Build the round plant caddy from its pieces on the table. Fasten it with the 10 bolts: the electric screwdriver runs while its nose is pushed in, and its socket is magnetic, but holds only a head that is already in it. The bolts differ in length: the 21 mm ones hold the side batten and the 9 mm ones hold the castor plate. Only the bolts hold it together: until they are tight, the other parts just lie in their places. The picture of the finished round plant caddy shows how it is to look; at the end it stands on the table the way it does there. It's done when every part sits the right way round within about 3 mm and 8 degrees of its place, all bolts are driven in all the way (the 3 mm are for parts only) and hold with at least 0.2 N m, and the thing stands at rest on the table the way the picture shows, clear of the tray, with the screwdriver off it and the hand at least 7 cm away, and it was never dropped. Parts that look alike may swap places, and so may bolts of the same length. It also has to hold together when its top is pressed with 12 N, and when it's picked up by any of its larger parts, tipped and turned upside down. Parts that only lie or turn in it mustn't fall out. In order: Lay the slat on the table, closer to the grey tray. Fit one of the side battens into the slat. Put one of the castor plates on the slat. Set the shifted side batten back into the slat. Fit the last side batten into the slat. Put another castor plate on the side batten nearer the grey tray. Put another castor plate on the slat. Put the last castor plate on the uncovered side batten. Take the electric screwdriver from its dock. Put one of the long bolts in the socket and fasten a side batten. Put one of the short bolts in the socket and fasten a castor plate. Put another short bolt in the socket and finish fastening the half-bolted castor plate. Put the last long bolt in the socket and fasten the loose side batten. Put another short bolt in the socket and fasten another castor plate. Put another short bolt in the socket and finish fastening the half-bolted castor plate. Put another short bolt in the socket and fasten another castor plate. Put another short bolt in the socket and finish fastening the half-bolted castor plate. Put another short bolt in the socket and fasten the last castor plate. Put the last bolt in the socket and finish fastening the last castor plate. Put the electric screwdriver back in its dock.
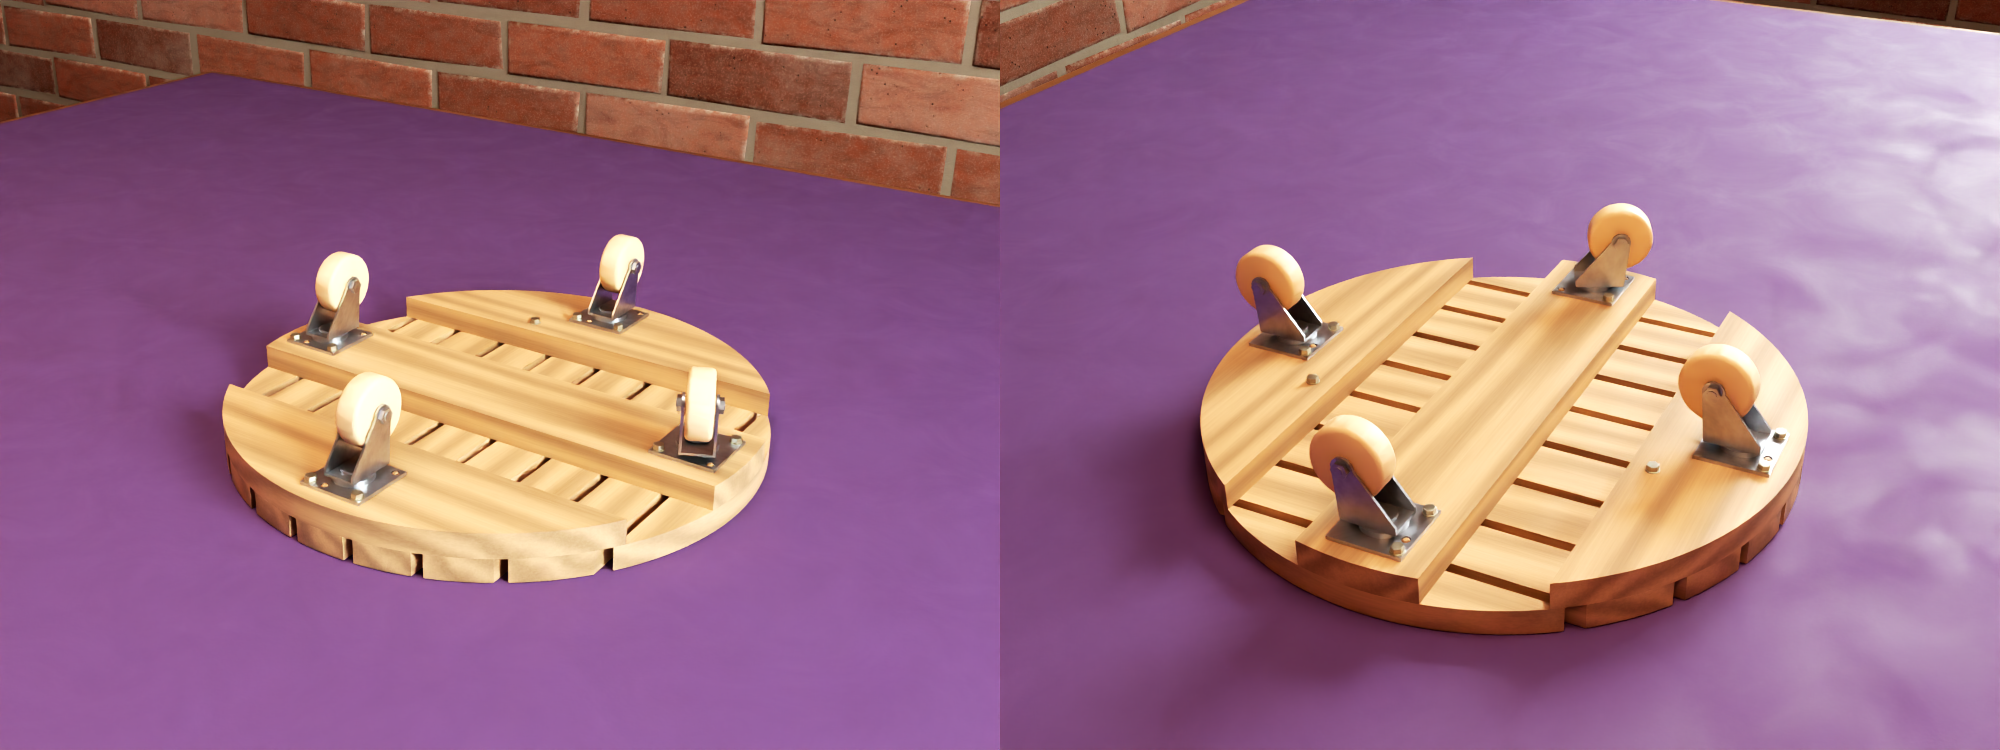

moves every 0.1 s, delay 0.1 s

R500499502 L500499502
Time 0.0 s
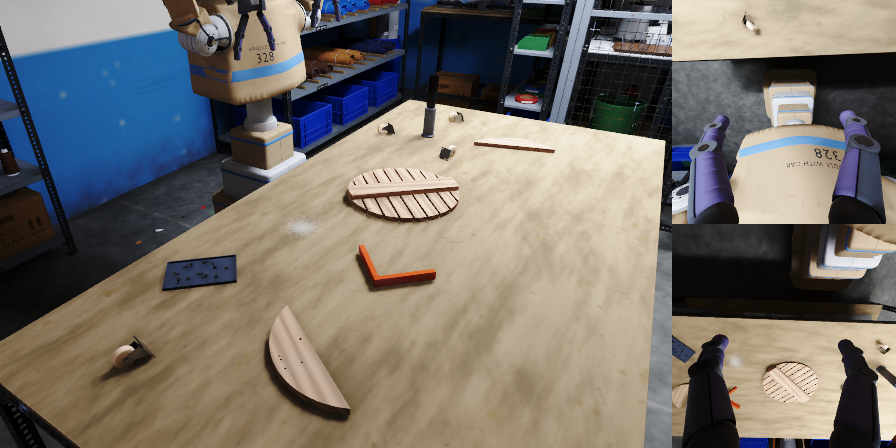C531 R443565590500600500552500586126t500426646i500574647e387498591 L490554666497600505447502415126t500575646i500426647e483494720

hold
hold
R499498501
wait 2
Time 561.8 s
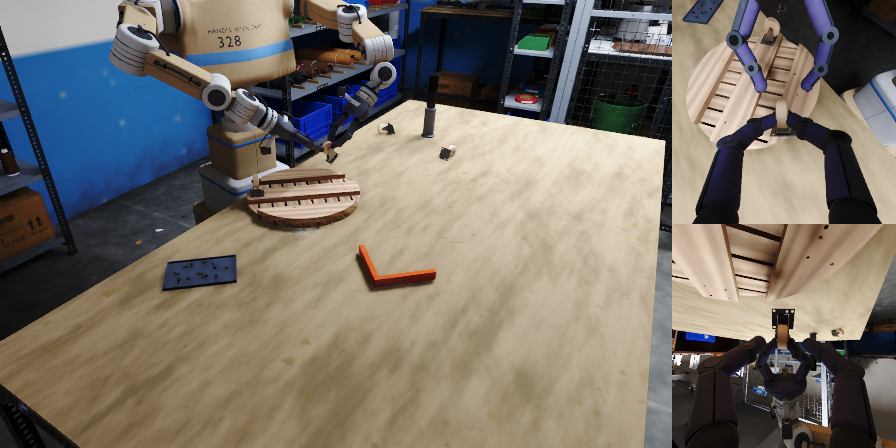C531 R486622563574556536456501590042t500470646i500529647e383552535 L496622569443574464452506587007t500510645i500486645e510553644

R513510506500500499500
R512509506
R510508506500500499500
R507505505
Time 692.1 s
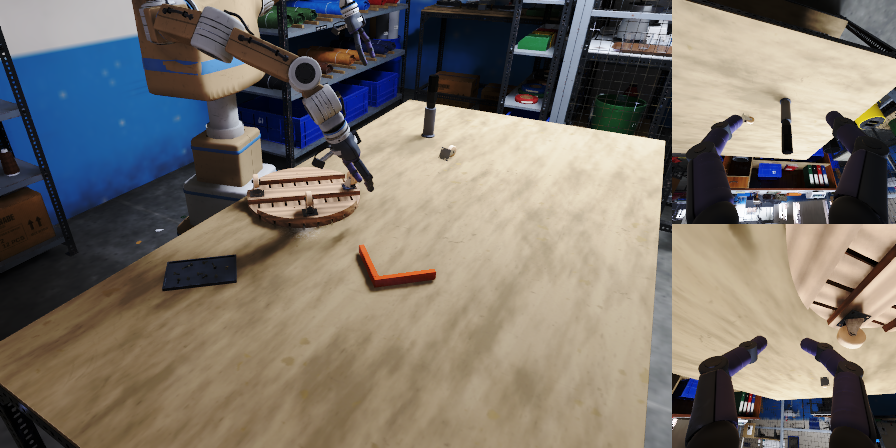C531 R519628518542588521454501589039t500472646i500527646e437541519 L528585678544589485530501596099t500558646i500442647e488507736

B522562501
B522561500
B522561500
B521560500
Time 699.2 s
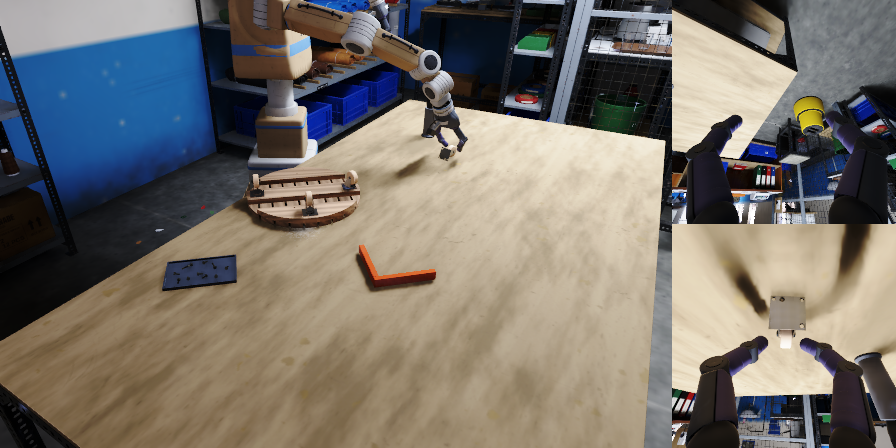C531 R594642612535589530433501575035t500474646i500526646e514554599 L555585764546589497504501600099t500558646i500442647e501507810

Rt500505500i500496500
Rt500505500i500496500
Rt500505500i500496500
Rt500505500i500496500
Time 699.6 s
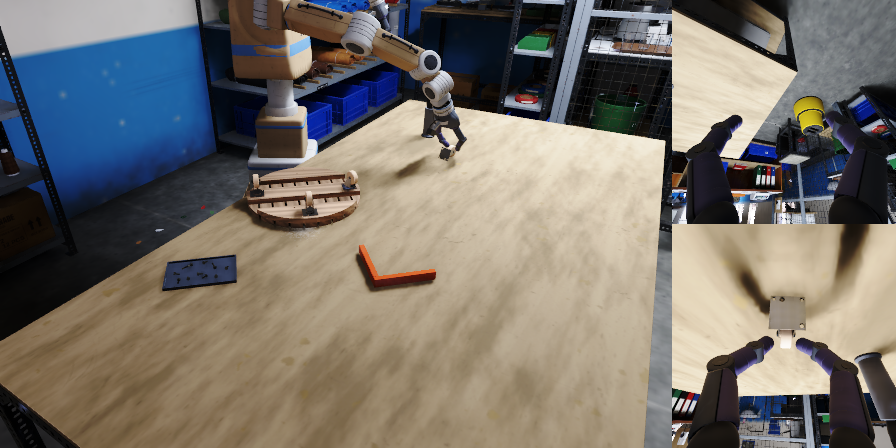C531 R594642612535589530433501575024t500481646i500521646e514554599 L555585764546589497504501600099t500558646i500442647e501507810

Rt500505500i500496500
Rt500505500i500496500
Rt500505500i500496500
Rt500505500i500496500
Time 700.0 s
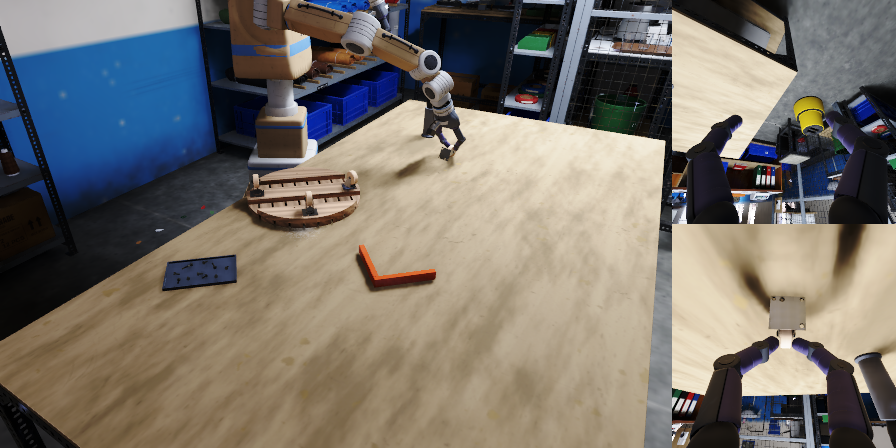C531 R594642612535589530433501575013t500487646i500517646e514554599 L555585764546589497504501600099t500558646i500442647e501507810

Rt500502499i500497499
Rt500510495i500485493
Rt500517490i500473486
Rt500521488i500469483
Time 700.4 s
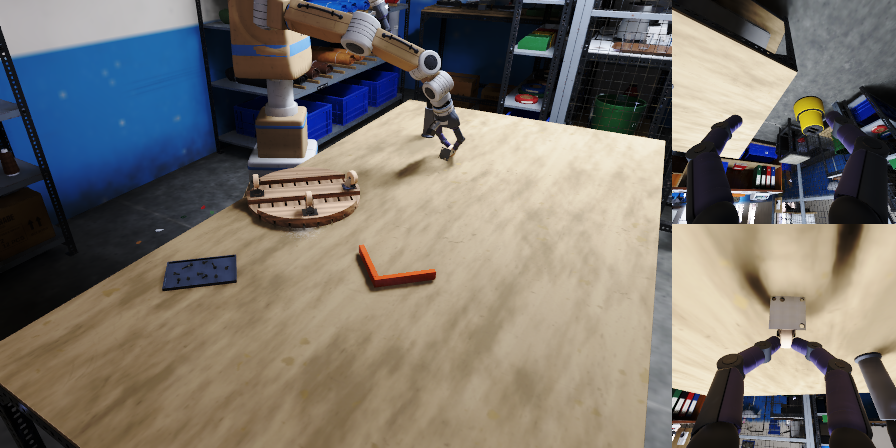C531 R594642612535589530433501575009t500489646i500515646e514554599 L555585764546589497504501600099t500558646i500442647e501507810

Rt500520489
hold
hold
hold
hold
hold
hold
hold
hold
hold
hold
hold
hold
hold
hold
hold
hold
Rt500519490
Ri500469483
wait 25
R498495501
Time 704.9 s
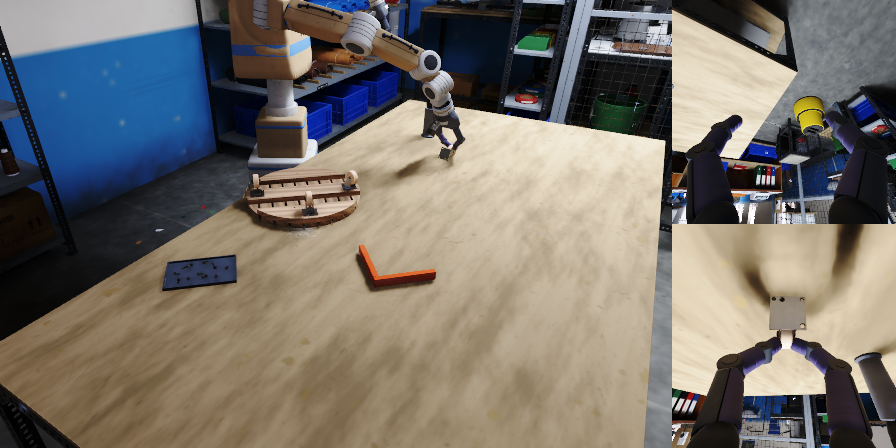C531 R594642612535589531433501575007t500491645i500514646e514554599 L555585764546589497504501600099t500558646i500442647e501507810

R498492501
R498487501
R498480500
R497473501
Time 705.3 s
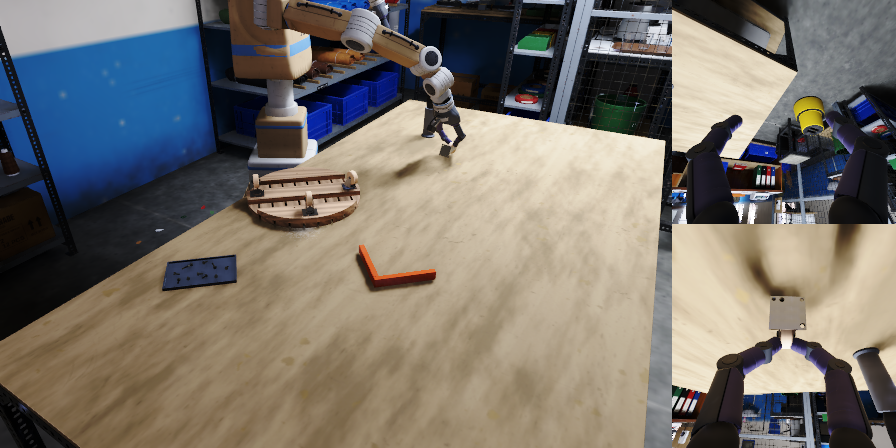C531 R594638612535589530433501575007t500491645i500514646e514551597 L555585764546589497504501600099t500558646i500442647e501507810

R497467501
R497463501
R498462501
R498466501
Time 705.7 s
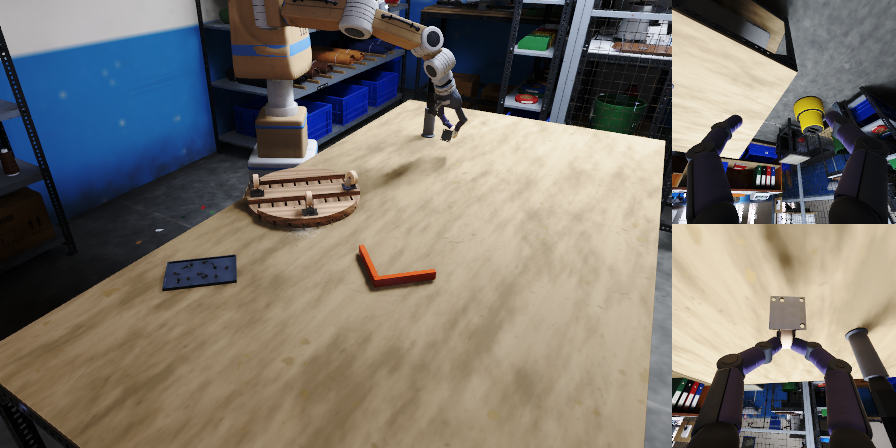C531 R593624612536588530433501575007t500491645i500514646e512542593 L555585764546589497504501600099t500558646i500442647e501507810

R497471501
R497479500
R498487500
hold
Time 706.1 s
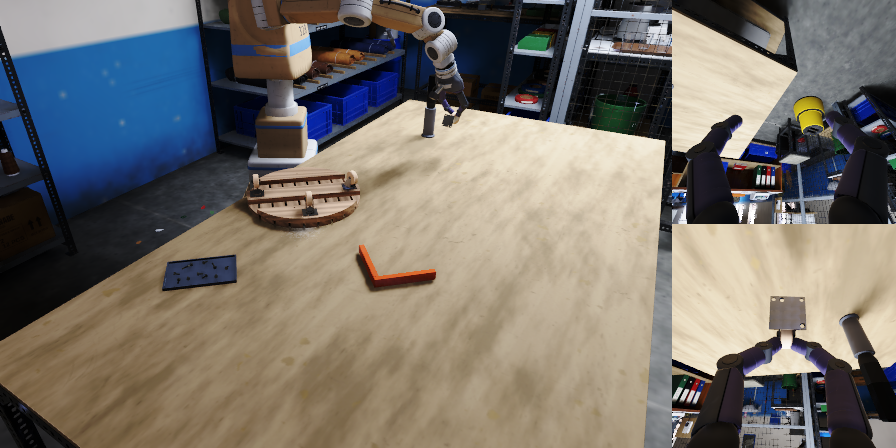C531 R593614612535588530433501575007t500491645i500514646e511534591 L555585764546589497504501600099t500558646i500442647e501507810

R499497501
hold
R498498500
hold
hold
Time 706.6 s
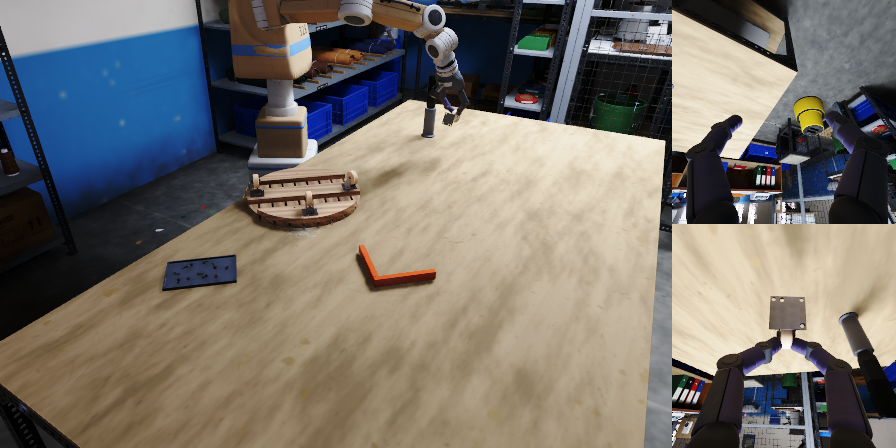C531 R593613612535589530433501575007t500491645i500514646e511534591 L555585764546589497504501600099t500558646i500442647e501507810

B499498500
B495493500
B491486500
B486479500
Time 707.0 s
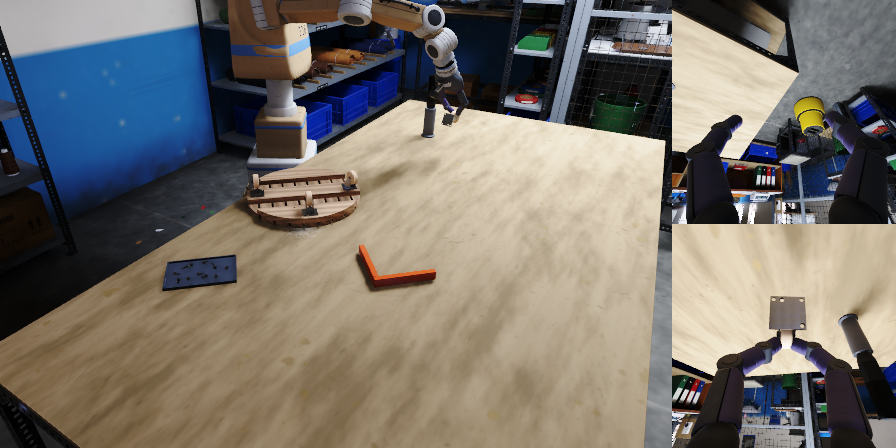C531 R592613611535589530433501574007t500491645i500514646e510534590 L554585762546589497504502600099t500558646i500442647e500507809

B482473500
B478468500
B475462501
B472457501
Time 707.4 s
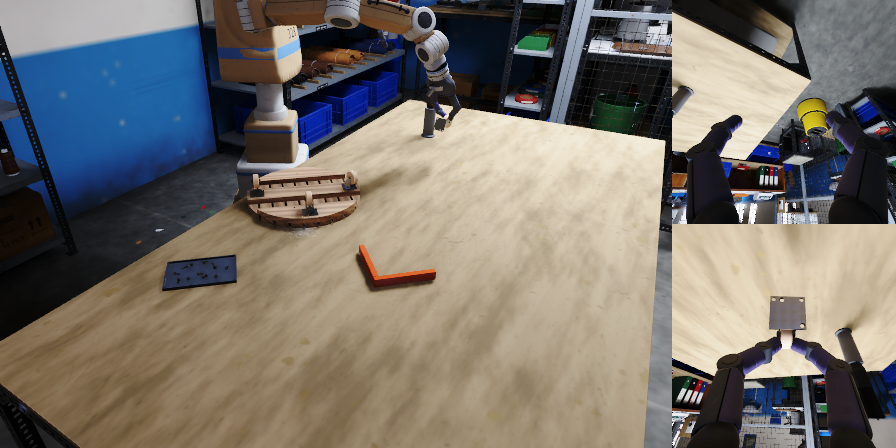C531 R583613598535589530433501574007t500491645i500514646e502533579 L545585750546589497504502600099t500558646i500442647e493507798

B469454500
B466451500
B466450500
B466448500
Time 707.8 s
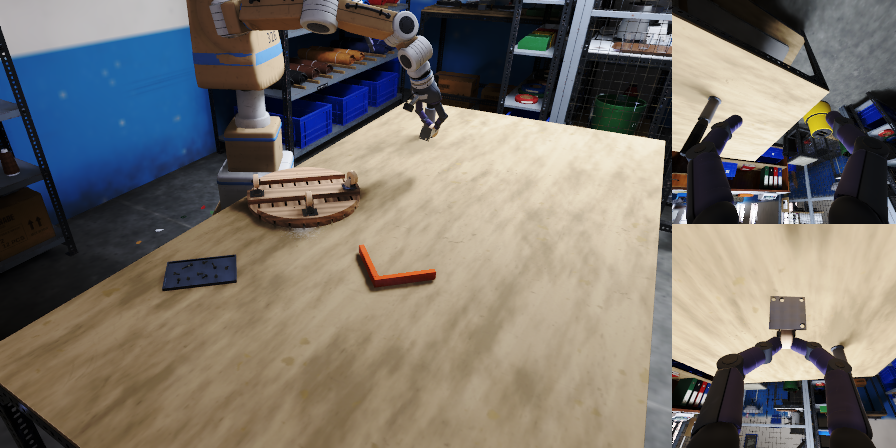C531 R568613578535589531433501574007t500491645i500514646e488533559 L530585729546589497504501600099t500558646i500442647e478507778

B466448500
B466450500
B467452500
B469454501
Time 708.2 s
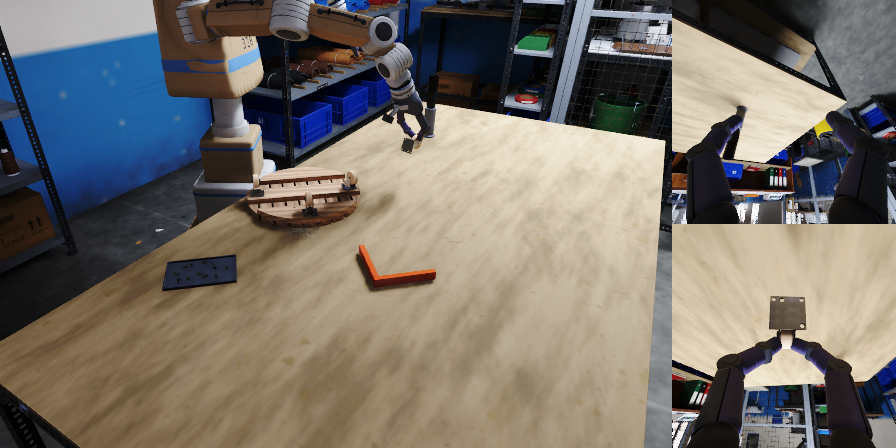C531 R553613555535588531433501574007t500491645i500514646e473534537 L515585707546589497504501600099t500558646i500442647e463507756

B472457501
B475462500
B478466500
B483473500
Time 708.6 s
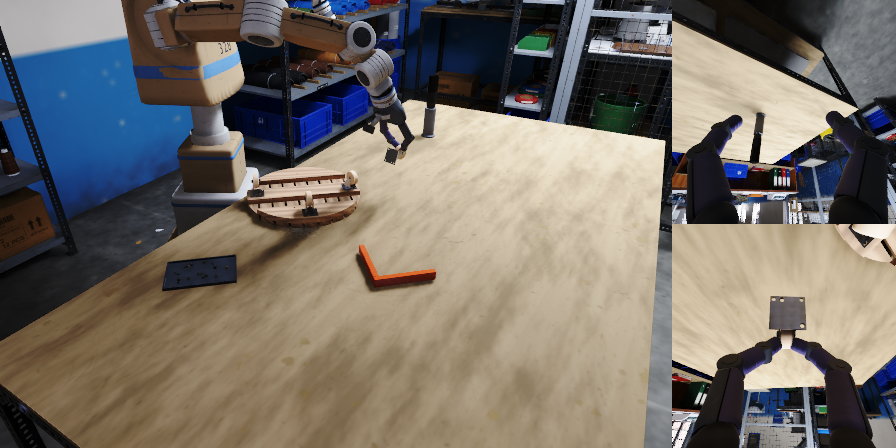C531 R541613538535588531433501574007t500491645i500514646e460534519 L502585689546589497503501600099t500558646i500442647e450507737

B486479500
B491487500
B495494500
B499499496
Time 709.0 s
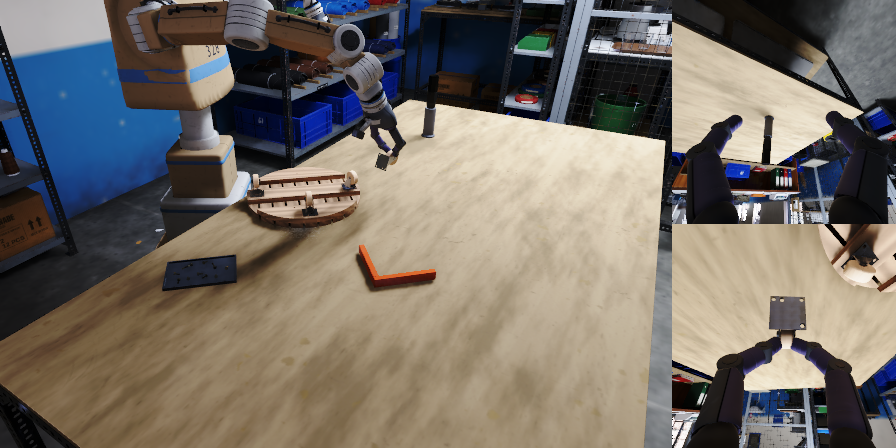C531 R535613530535588531433501574007t500491645i500514646e454534510 L497585681546589497503501600099t500558646i500442647e443507728

B500500488
B501500477
B501500466
B500501456
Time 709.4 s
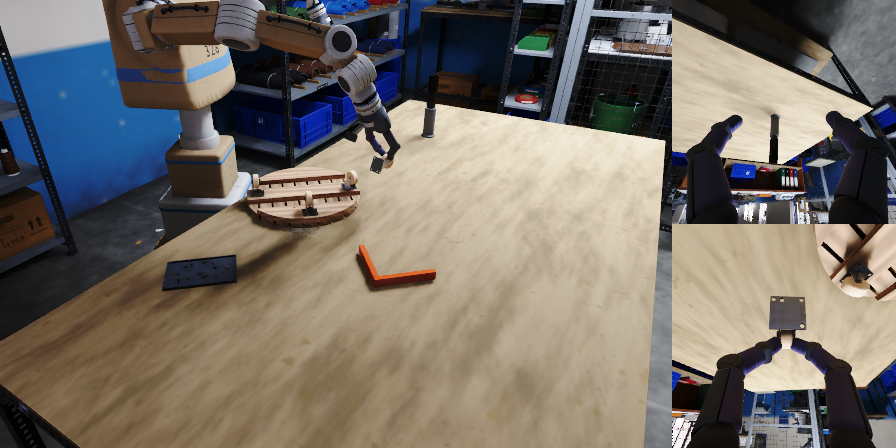C531 R531613523536589529437501578007t500491645i500514646e449534507 L500585676546589495509502600099t500558646i500442647e447507725

B500501447
B500500439
Ri500469482 B500500433
B500500428
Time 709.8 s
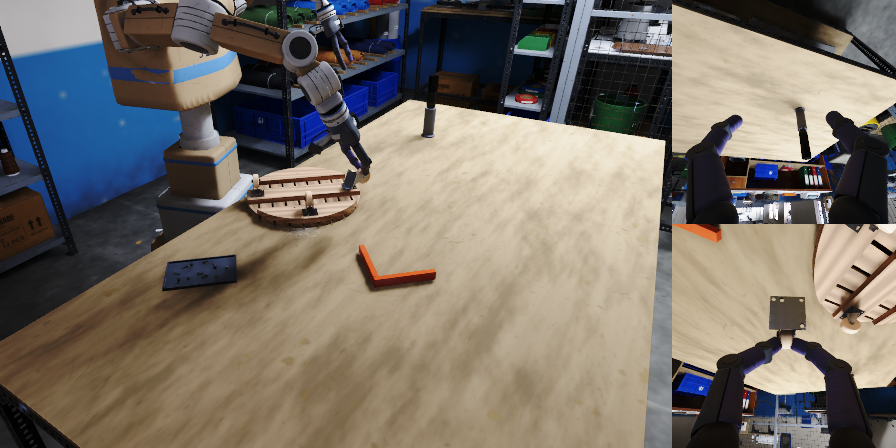C531 R513613499541589522451501587007t500491645i500514646e431534498 L509585656545589487525501597099t500558646i500442647e464507714

B500500425
B500500421
B500500422
B500500425
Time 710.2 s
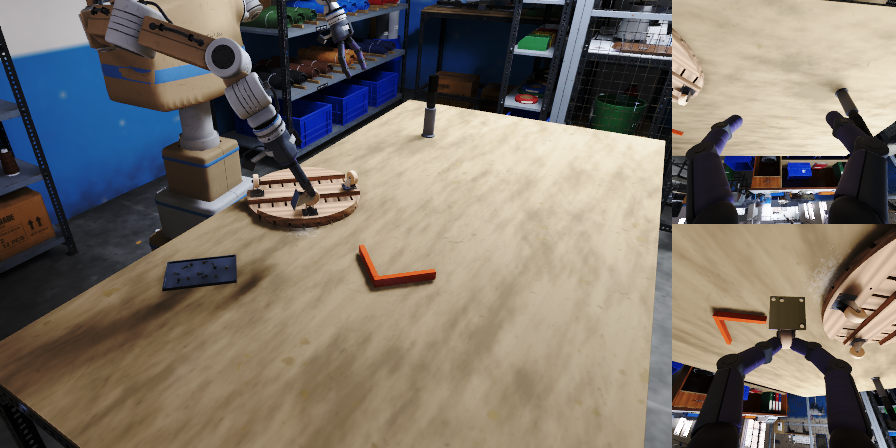C531 R482613473545588512473501596007t500491645i500514645e403534491 L514585626540589477547501588099t500558646i500442647e484507694

B500500427
B500500433
B500500438
B500500448
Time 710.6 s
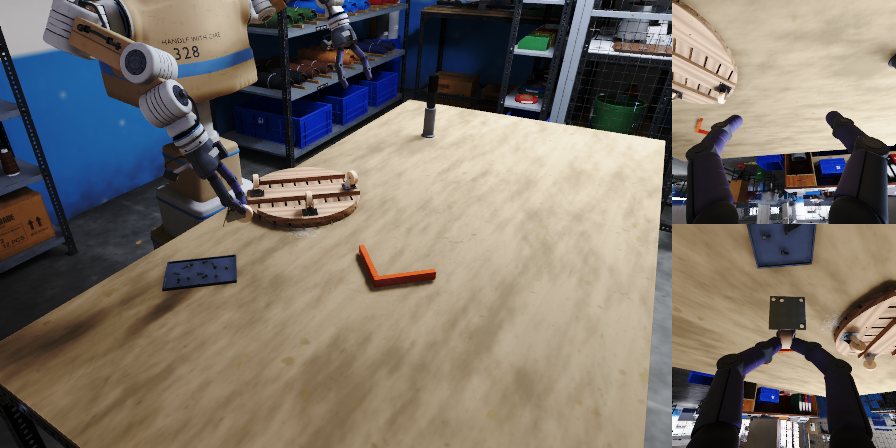C531 R449613456547588502494501600007t500491645i500514645e375534490 L513585599535589469565501576099t500558646i500442647e499507671

B500500456
B500500466
B500500477
B500500488
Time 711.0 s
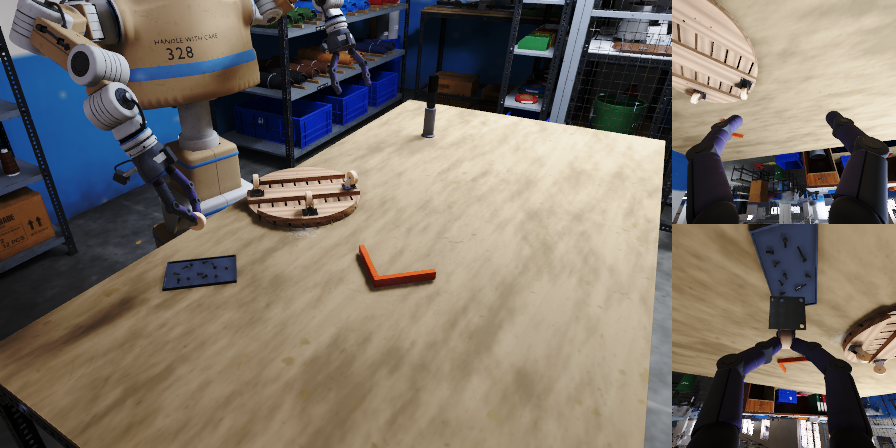C531 R429613449547588497506501600007t500491645i500514645e358534493 L510585583531589465574501568099t500558646i500442647e505507655

hold
hold
hold
hold
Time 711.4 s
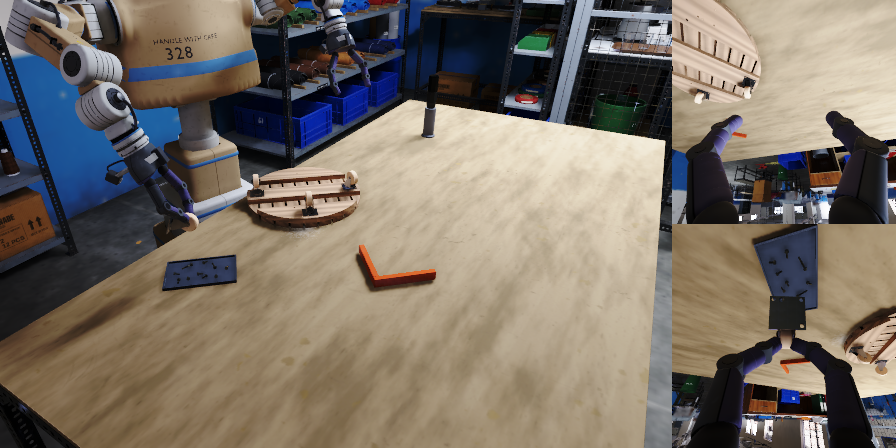C531 R427613449546589496507501600007t500491645i500514645e355534494 L510585581530589465575501567099t500558646i500442647e506507652

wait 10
Rt500518491
hold
hold
hold
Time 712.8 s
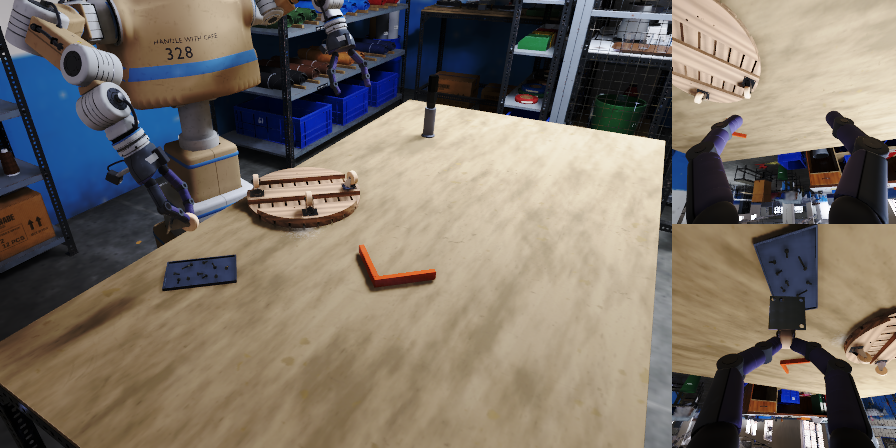C531 R427613449546589496507501600007t500490645i500514645e355534494 L510585582530589465574501567099t500558646i500442647e506507652

Ri500469483
Rt500519490
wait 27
Li500501500
R501499504500499499500 L498500499500502500500
R504500507500498497500 L497502496500504500500t500498500
R507502512500497495500 L494505491500509501500t500495500i500504500
R511504518501495493500 L491508485500514502500t500488501i500515501
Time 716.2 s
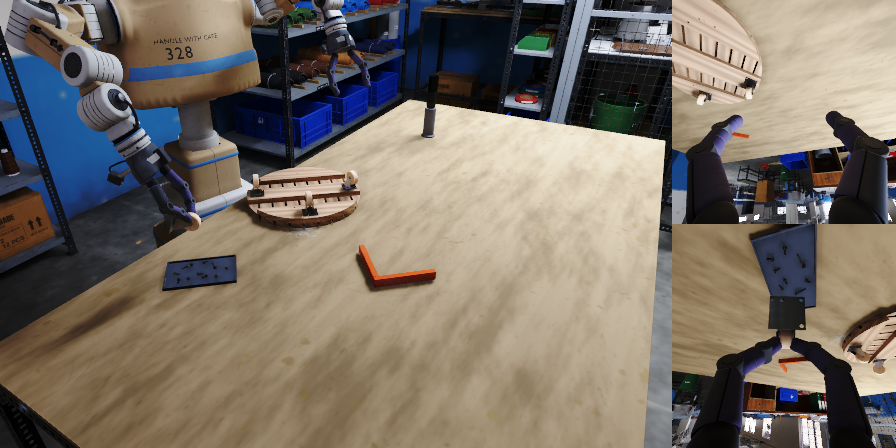C531 R428614450548588497506501600007t500490645i500514645e354534493 L509586581529589464576501564099t500558646i500443647e506507652

R515506524501492489500 L488511479500518502500t500483500i500524500
R520507530501490486500 L485515473500523502500t500476498i500535496
R522506534501489484500 L482517469499528502500i500524496
R523505536501488482500 L480517467497530502500t500512500i500491500
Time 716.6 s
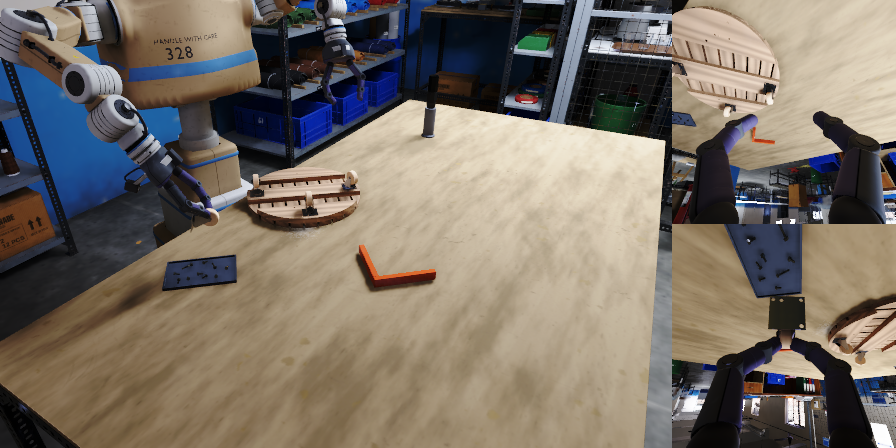C531 R436616460561580504495499600007t500490645i500514645e349539492 L504591571515590459591504541056t500538646i500466646e508512647

R522504537500489480500 L478516468495531502500t500512501e502516482
R520503539500489479500 L477516469494532502500t500504501i500489502
R517501540499488478500 L475515470492533501500t500495500i500497500
R516500542499488477500 L474514471490533501500t500499500i500501500
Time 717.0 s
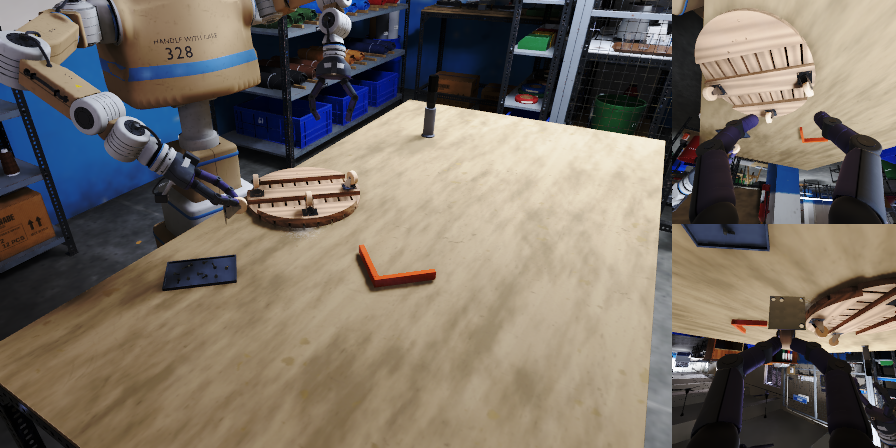C531 R446618477578560516478502598007t500490645i500514645e343550492 L494599556491588453600507495065t500543646i500461647e508519639

R515497544499489475500 L474511472488533501500t500495500i500504500
R513495543498490474500 L474510473486533500500t500496499i500506499
R509494544498491473500 L475508473483533500500t500489498i500515497
R505493543498492473500 L477505474482531500500t500481496i500527493
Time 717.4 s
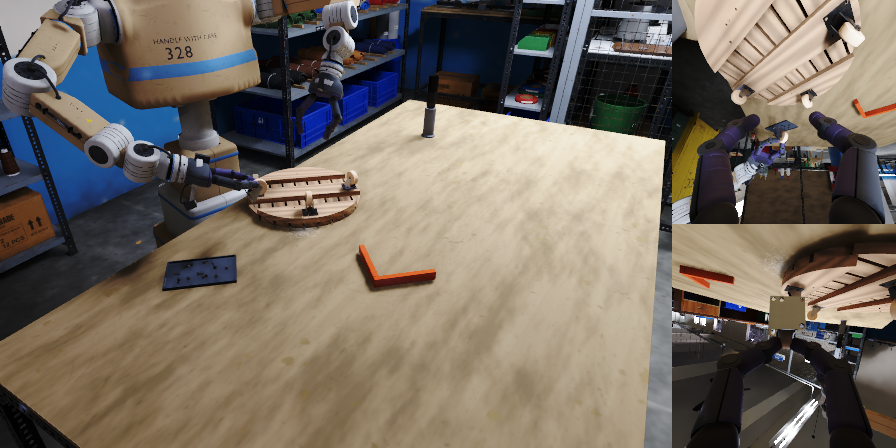C531 R454616496591530530465515592007t500490645i500514645e342564495 L482605543465580450584503446056t500537646i500465646e508528630

R502494539498493474500 L479504475481530500500t500482496i500524494
R501494532498494477500 L480503475480528500500t500481495i500523493
R500495523498496483500 L483502479482523500500t500510503i500485505
R499497517499497488500 L486501483484520500500i500479507
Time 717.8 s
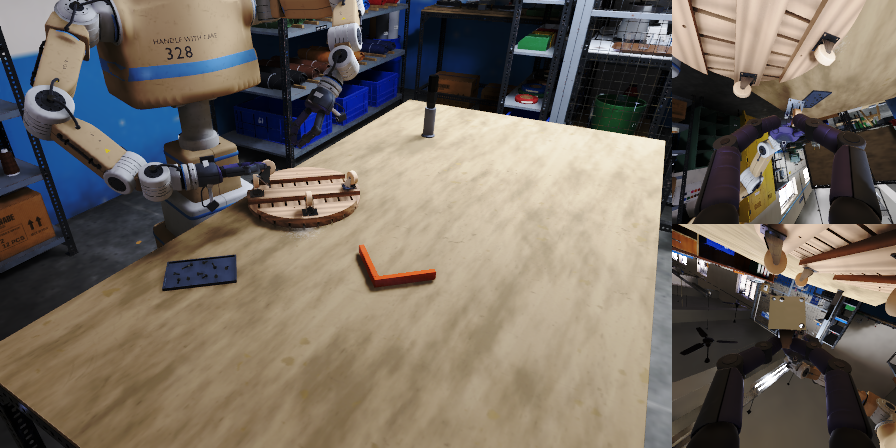C531 R455612512592497539464531588006t500490645i500514645e344579502 L472607531443566452552484416008t500516641i500492640e504537621

R499498511500498493500 L490500487487515500500t500514504
R500498505500500497500 L493499492491509500500
L496499496495504500500
hold
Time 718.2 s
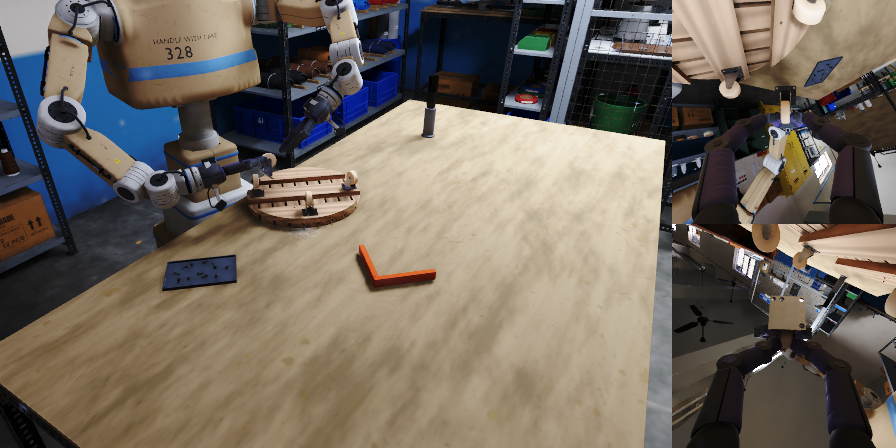C531 R454611516590487541465536587006t500490645i500514645e346584505 L467607525431557455531467411041t500529646i500472647e499543614

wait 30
Ri500470483
hold
hold
hold
hold
hold
hold
L499499502
L498500501
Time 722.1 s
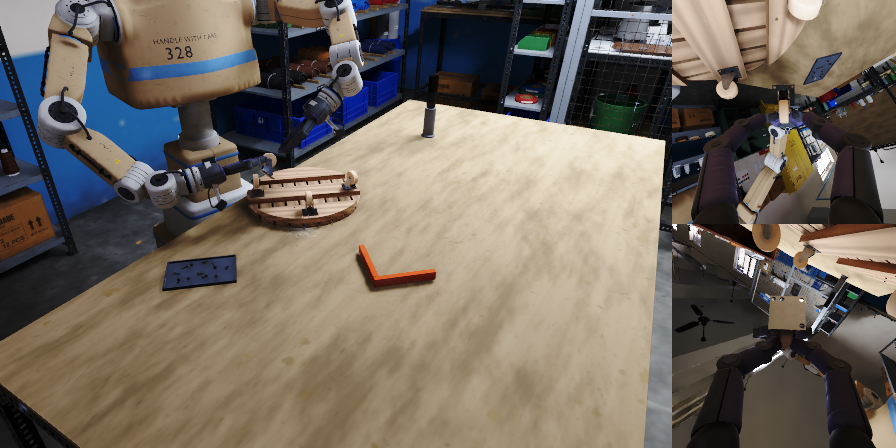C531 R455611516590487541466536587007t500490645i500514645e346584505 L467607524431557455531466411042t500530646i500471647e499543613

L496501499499500501500
L494503498
L492505497499499501500
L490507495
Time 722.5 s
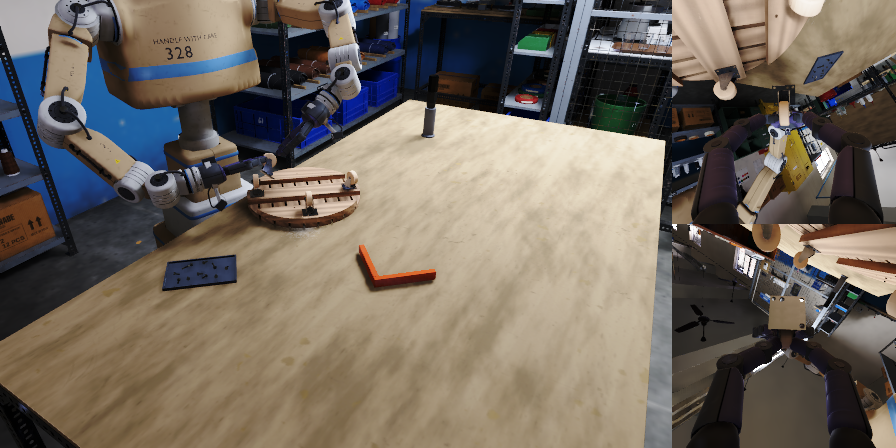C531 R455611516590487541466536587007t500490645i500514645e346584505 L465609523431555454531466411042t500530646i500471647e498545613

L489509494499498501500
L489509494
L489508494
L490506495
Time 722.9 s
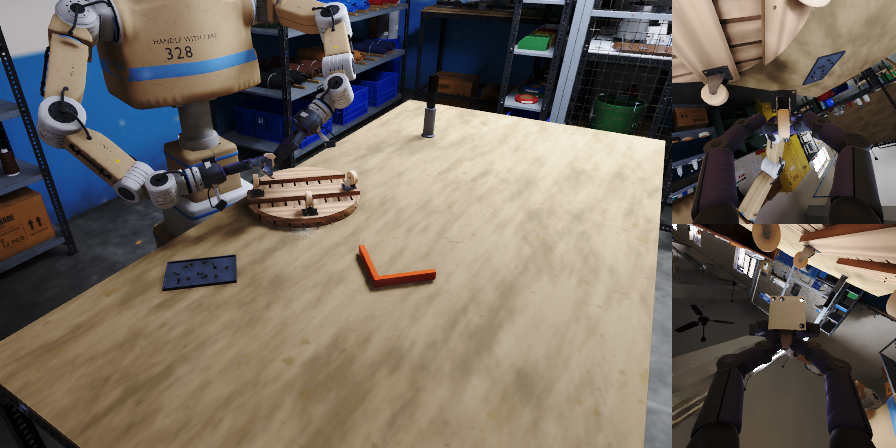C531 R455611516590487541466536587007t500490645i500514645e346584505 L461613520431554452533465412042t500530646i500471647e496549610

L492504496
L495503498
L497502500
hold
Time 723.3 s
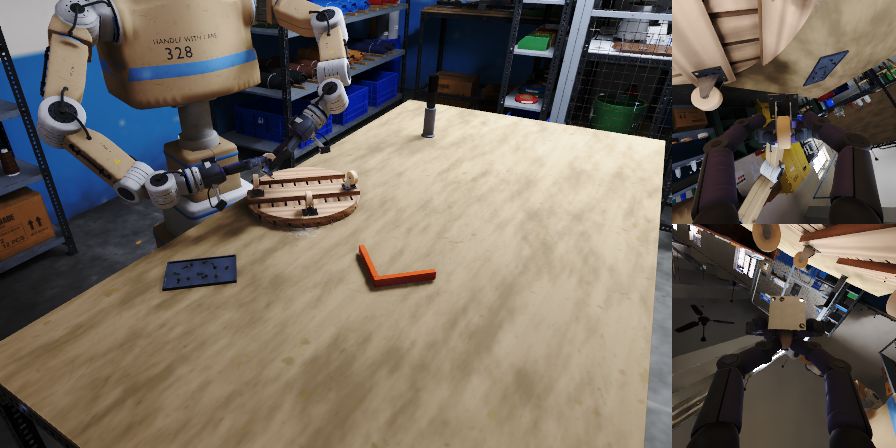C531 R455611516590487541466536587007t500490645i500514645e346584505 L458616518431554452533465412042t500530646i500471647e493551608

hold
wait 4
Lt500495500i500505500
hold
Lt500495500i500505500
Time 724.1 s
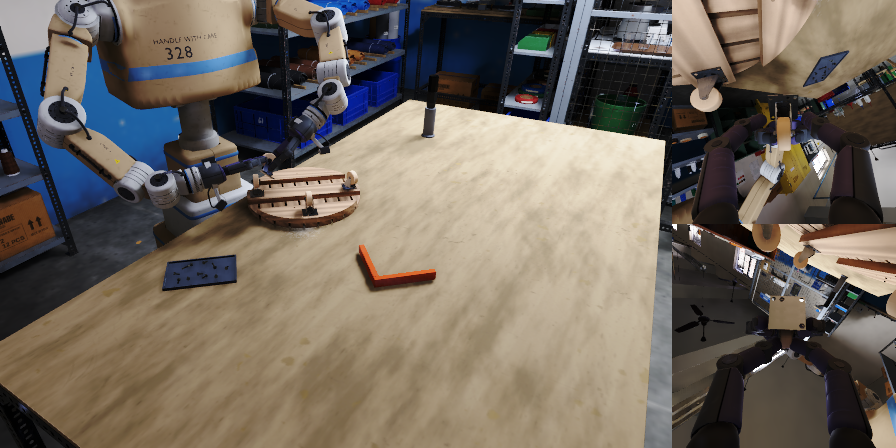C531 R455611516590487541466536587007t500490645i500514645e346584505 L458616517431554452533465412038t500527646i500473647e493552607

Lt500495500i500505500
Lt500495500i500505500
Lt500495500i500505500
Lt500495500i500505500
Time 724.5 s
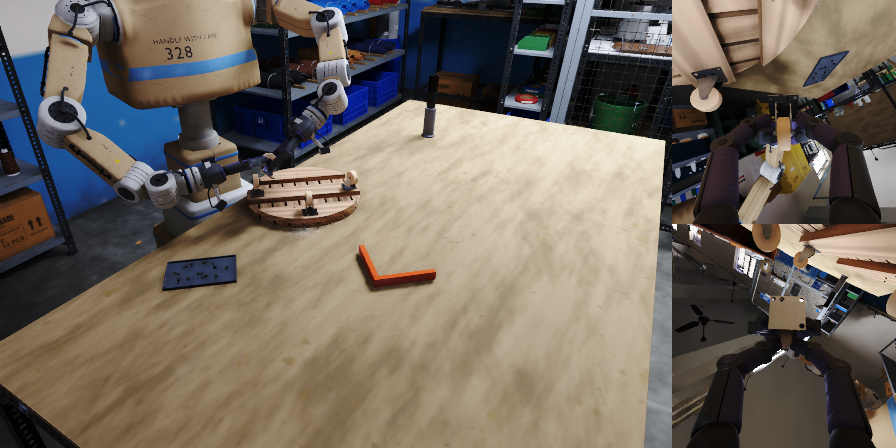C531 R455611516590487541466536587007t500490645i500514645e346584505 L458616517431554452533465412025t500521646i500479647e493552607

Lt500495500i500505500
Lt500495500i500505500
Lt500501500i500502500
Lt500492497i500512495
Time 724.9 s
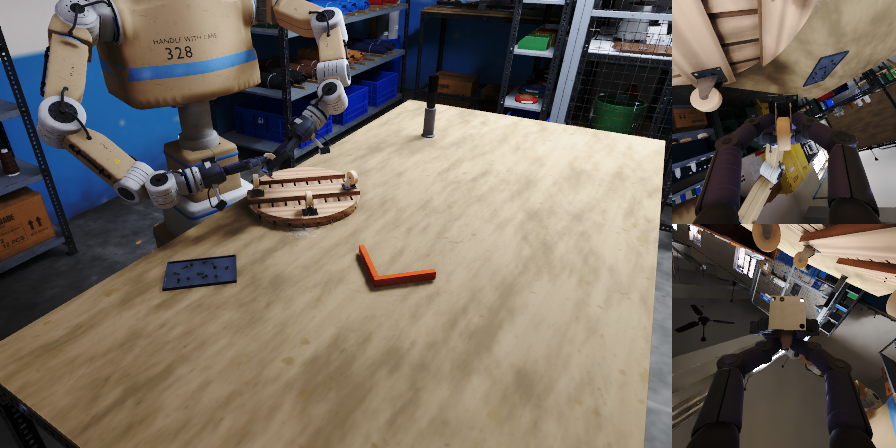C531 R455611516590487541466536587006t500490645i500514645e346584505 L458616517431554452533465412017t500516646i500483647e493552607

Lt500484493i500524489
Lt500477489i500532483
hold
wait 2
Rt500511495i500482492
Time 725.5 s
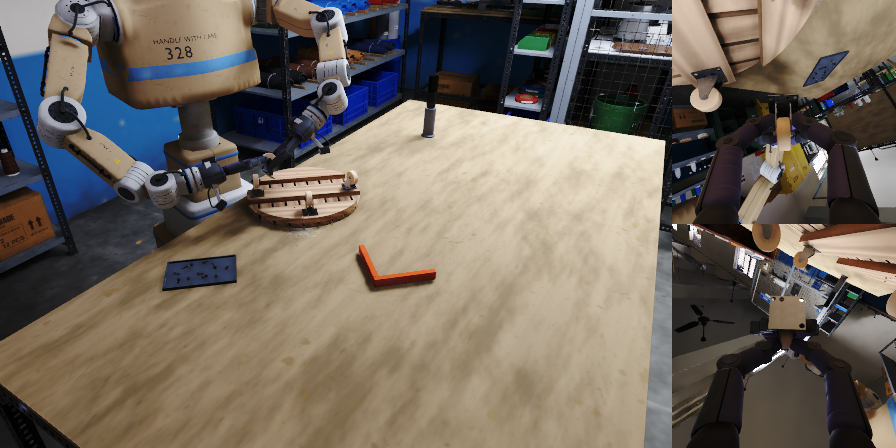C531 R455611516590486541466536587007t500490645i500514645e346584505 L458616517431554452533465412014t500515645i500485646e493552607

Rt500501500i500498500
Rt500498500i500502500
Rt500496500i500504500
Rt500489500i500509500 L499498501
